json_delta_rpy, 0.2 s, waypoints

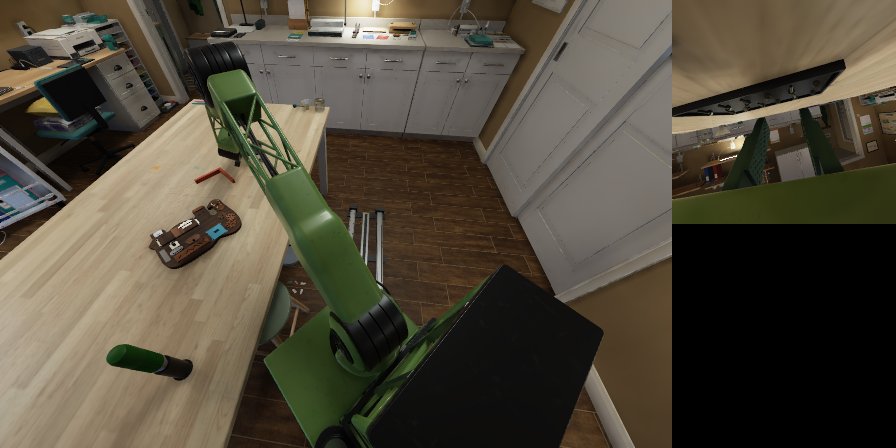R 1143 -180 33, 77 -44 -47, 49 87 -1, 40. Base. Camera -2 145 710, 48 -41 -78, -65 -76 0

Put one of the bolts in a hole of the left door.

{"arm": {"position": {"x": 18.3, "y": -13.7, "z": -1.6}, "rotation": {"roll": -1.2, "pitch": -2.9, "yaw": 2.5}}}
